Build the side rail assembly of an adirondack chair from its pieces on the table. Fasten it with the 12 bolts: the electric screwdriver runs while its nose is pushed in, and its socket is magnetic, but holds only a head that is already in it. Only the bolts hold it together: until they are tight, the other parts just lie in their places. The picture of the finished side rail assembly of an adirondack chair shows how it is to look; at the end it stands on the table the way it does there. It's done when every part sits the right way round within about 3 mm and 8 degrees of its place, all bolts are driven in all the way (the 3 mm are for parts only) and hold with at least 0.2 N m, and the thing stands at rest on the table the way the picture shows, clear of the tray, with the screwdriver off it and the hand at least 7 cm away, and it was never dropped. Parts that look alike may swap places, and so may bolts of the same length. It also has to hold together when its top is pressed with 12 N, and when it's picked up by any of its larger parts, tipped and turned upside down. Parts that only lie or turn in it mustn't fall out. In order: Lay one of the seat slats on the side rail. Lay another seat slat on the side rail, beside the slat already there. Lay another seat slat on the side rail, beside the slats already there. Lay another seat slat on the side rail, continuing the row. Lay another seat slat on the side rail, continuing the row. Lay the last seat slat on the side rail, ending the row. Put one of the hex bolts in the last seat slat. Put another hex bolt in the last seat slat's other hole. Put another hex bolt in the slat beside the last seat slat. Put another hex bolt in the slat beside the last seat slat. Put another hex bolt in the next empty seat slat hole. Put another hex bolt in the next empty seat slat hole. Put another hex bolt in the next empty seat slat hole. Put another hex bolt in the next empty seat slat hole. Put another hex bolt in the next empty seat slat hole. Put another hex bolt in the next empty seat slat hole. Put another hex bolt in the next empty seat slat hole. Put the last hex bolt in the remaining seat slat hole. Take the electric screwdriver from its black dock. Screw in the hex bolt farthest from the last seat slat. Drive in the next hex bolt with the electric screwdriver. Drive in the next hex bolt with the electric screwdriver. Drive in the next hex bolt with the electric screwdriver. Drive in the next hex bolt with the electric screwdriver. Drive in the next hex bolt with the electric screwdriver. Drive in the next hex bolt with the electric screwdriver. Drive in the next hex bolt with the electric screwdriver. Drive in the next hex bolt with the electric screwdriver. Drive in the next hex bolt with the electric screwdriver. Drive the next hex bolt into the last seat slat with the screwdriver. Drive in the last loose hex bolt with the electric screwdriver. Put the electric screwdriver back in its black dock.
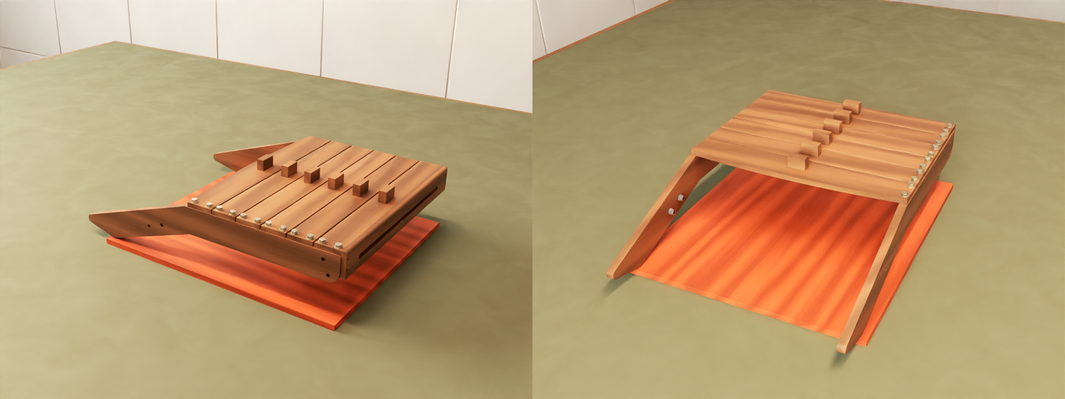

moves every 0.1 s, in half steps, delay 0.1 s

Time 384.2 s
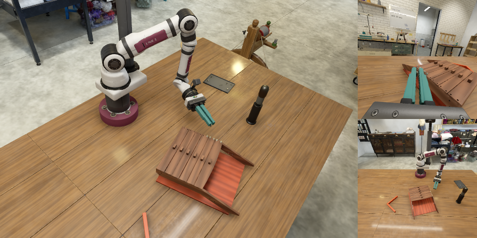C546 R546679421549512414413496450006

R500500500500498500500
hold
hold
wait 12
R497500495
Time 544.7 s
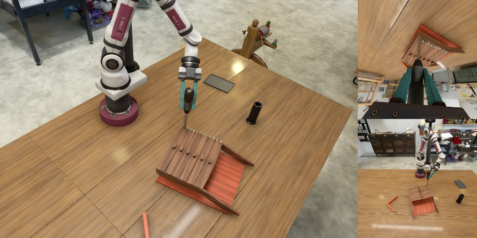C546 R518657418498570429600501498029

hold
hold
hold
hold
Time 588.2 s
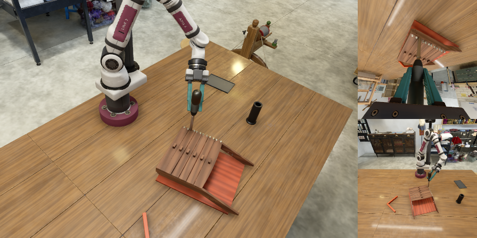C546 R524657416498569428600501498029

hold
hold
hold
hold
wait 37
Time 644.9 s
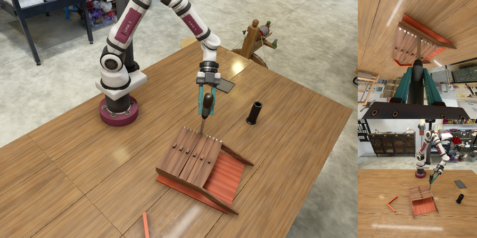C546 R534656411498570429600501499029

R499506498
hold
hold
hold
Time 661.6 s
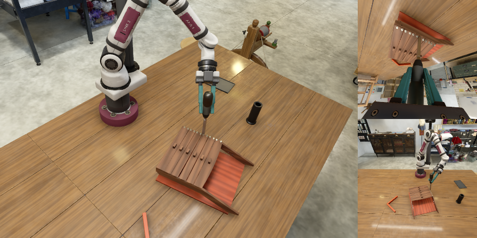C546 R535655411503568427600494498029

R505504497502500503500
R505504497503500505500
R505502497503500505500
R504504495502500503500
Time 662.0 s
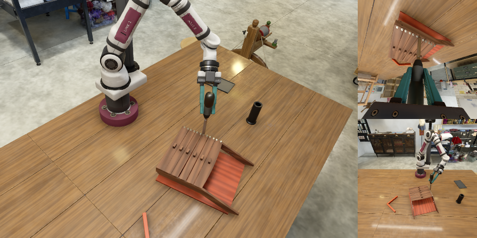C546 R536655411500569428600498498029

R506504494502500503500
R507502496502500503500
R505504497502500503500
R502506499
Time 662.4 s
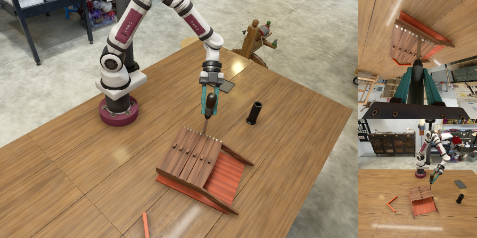C546 R537655410498570429600501498029

R500506500
R500506500
R500506500
R500506500
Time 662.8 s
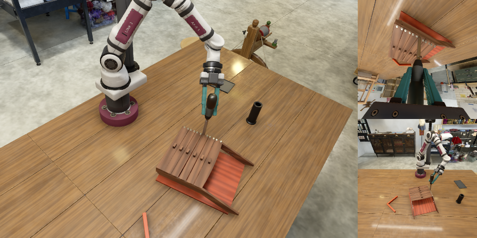C546 R537656410498570429600501498029

hold
R500506500
hold
hold
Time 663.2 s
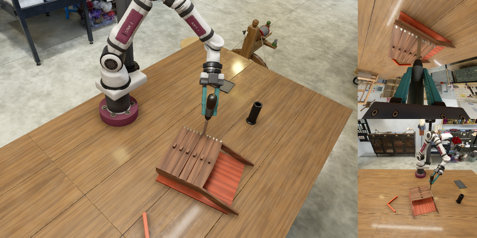C546 R537656410498570429600501498029

R498506501
hold
hold
R500506500
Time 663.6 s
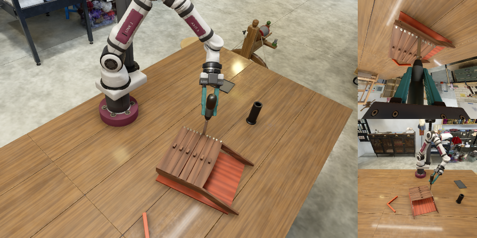C546 R537656410498570428600501498029

hold
R499506498
hold
R500506500
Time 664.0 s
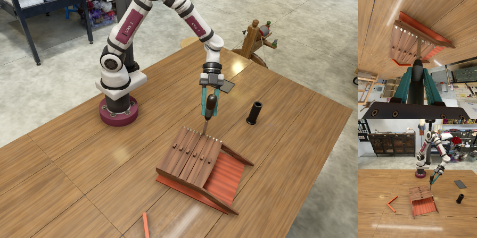C546 R537656410498570429600501498029

hold
R500506500
hold
hold
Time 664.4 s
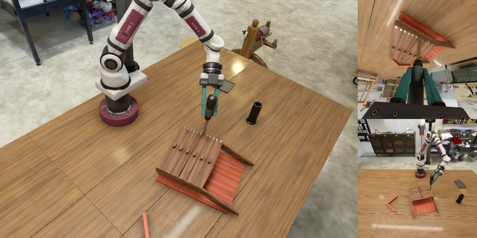C546 R537657410498570429600501498029

hold
R498506501
hold
hold
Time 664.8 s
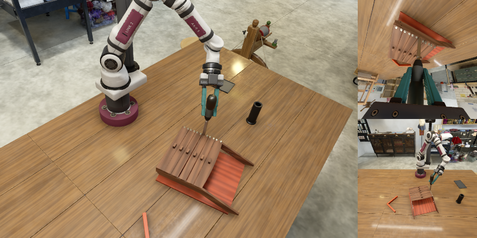C546 R537657410498570429600501498029

R499506498
hold
hold
hold
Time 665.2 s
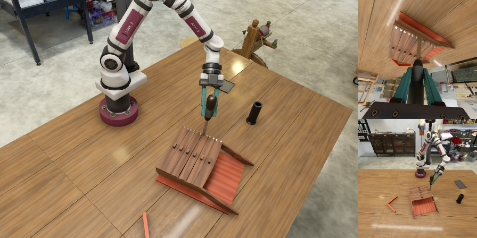C546 R537657410498570429600501498029

R498506501
hold
R500506500
hold
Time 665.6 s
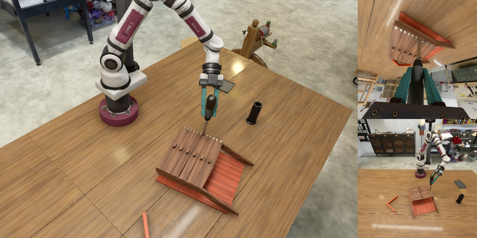C546 R537657410498570429600501498029

hold
hold
R500506500
hold
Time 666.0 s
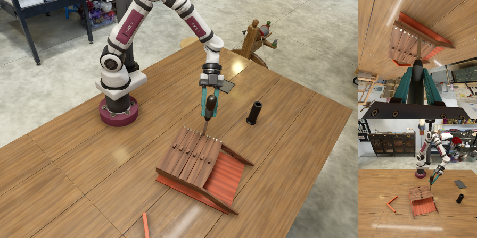C546 R537657410498570429600501498029

R498506501
hold
hold
R500506500
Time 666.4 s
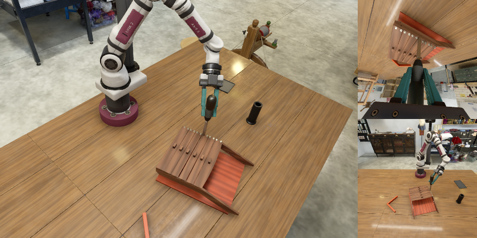C546 R537657410498570429600501498029

hold
hold
hold
hold
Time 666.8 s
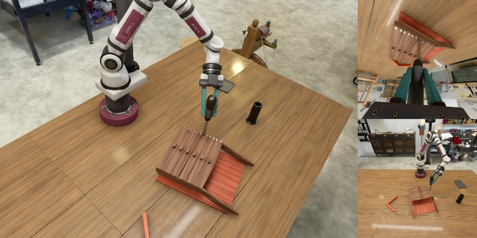C546 R537657410498570429600501498029

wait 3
R500502500
R500500500
R498498501
hold
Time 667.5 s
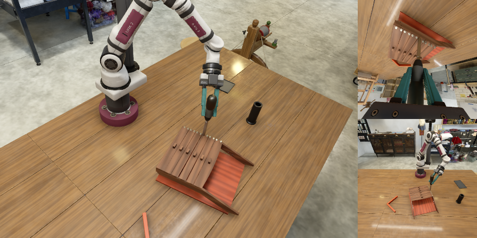C546 R537657410498570429600501498029

R500504500
R500508500
R498508501
R498508501
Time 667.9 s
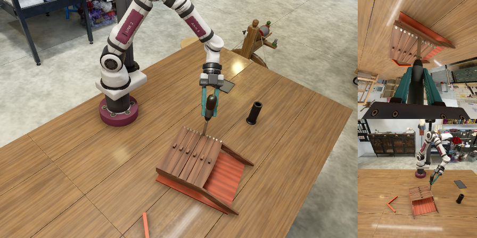C546 R537657410498570429600501498029

hold
R500508500
hold
hold
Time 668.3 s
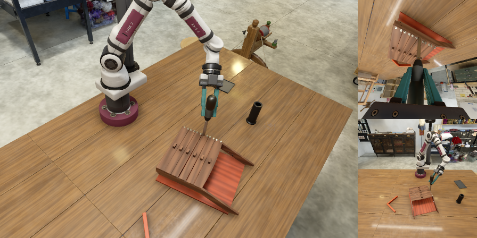C546 R537657410498570429600501498029

hold
hold
hold
hold
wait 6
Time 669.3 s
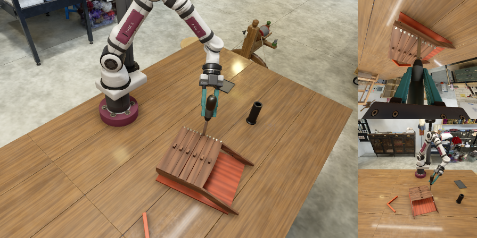C546 R537657410498570429600501498029

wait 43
R500504500
R500500500
R499498503500500500500
R499498507496500500500
R500498512491500500500
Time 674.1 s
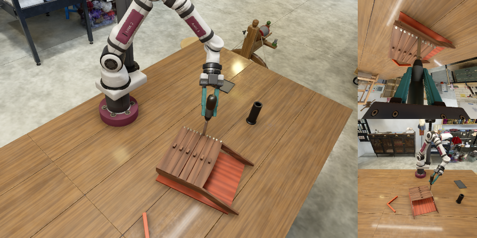C546 R537657410498570428600501498029

R502500515488500500500
R501502518487500501500
R501502518487500501500
R501502518487500501500
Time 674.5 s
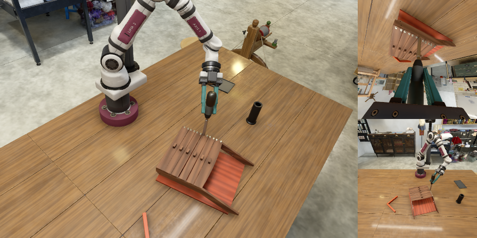C546 R537656413498563422600501498029

R501502518486500499500
R501504518486500499500
R501504518484500500500
R501504518484500500500
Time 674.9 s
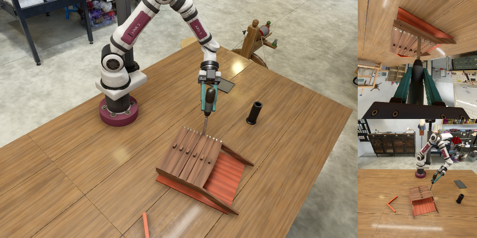C546 R537657417498551414600501498029

R500504516486500499500
R500504516488500500500
R500504512488500500500
R500502509491500500500
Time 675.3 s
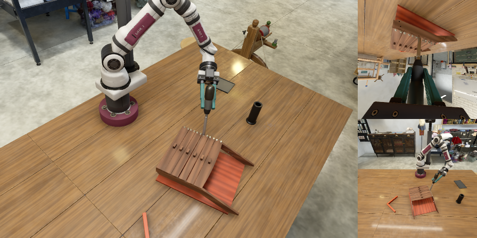C546 R537657421498539408600501498029

R500496504494500501500
R500492500
R500486496502500499500
R500482488509500500500
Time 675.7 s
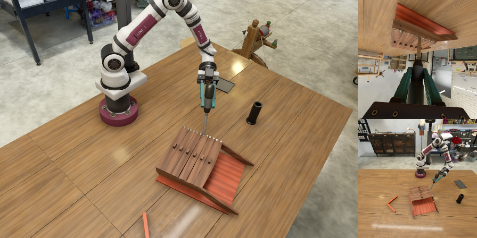C546 R537657422498535406600501498029

R504482479518500499500
R508484470527500499500
R511482459538500499500
R512480452544500500500
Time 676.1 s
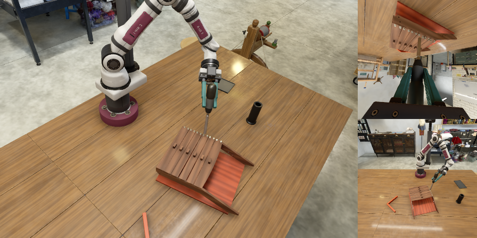C546 R538654418498547412600501498029

R511484459538500499500
R508490470526500497500
R506494485511500499500
R502496496
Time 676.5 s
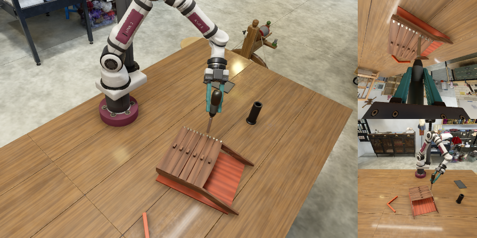C546 R540651409498570428600501498029

hold
hold
hold
hold
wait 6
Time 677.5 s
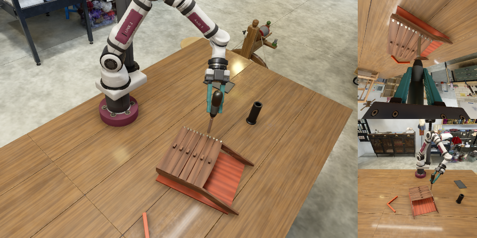C546 R541650408498570429600501498029

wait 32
R500500500
R500504500
R498508501
R498508501
R500510500
R500510500502500499500
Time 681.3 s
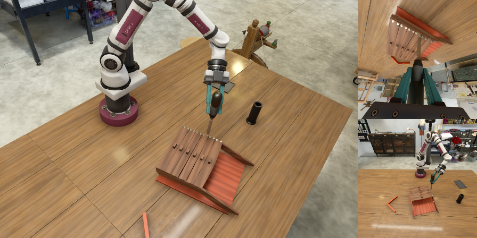C546 R540652408498570429600501498029

R500510500
R500508500
R500506500
R500504500
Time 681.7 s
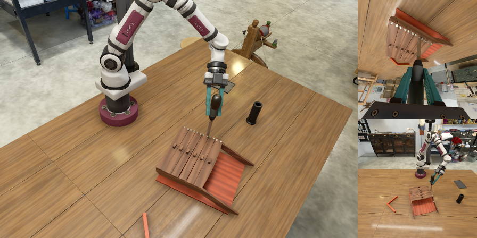C546 R540654408498571429600501498029

R500504500
R500506500
R500506500
R500506500
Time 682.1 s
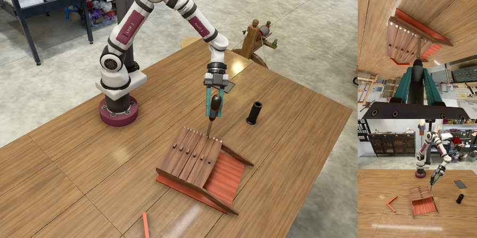C546 R540655408498570429600501498029

R500506500
R498508501
hold
R500504500
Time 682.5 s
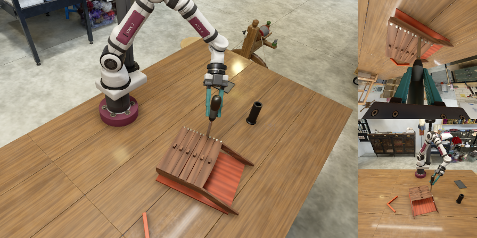C546 R540656408498570429600501498029

hold
R500506500
hold
hold
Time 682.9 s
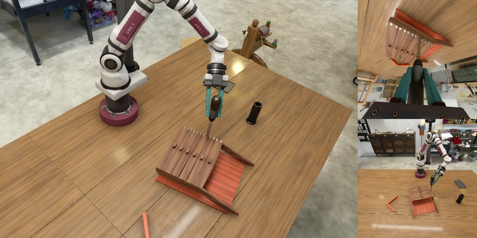C546 R540656408498570429600501498029

R499506498
hold
R500506500
hold
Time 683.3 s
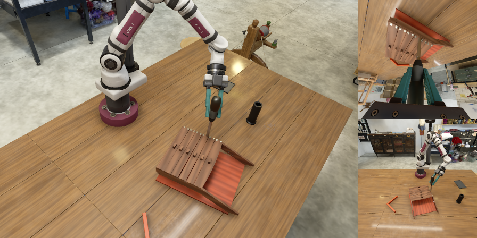C546 R540656408498570429600501498029

hold
hold
R500506500
hold
